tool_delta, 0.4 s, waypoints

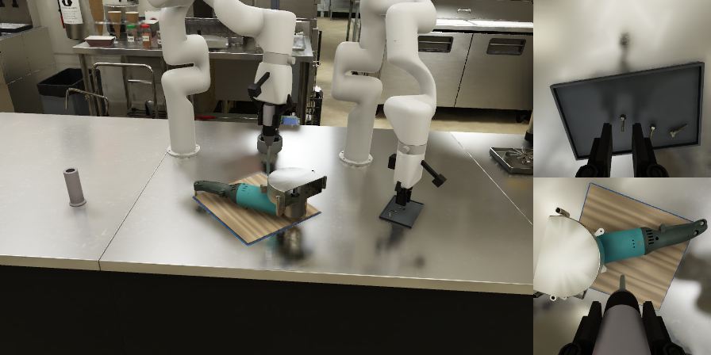R 18 404 1083, -10 98 -17, -84 1 54, 38. L 428 625 1044, 3 100 -3, -66 0 -75, 19. Camera 674, 1 48 88, 100 -3 0

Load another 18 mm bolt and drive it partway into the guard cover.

R500500499500500500462 L492500498500495500496
